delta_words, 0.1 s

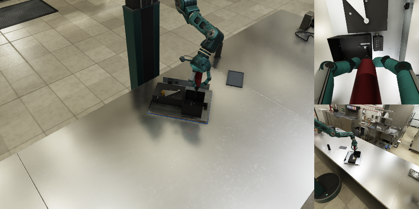R 199 777 962, -3 100 -1, 75 3 66, 28, tips 0 -22 152, 20 11 152, -20 11 152. Base. Camera 932, 0 69 72, 100 0 0

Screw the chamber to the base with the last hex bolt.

R down 5 tipaway 0 close 15t500524488i468482478m532483478 B500500500
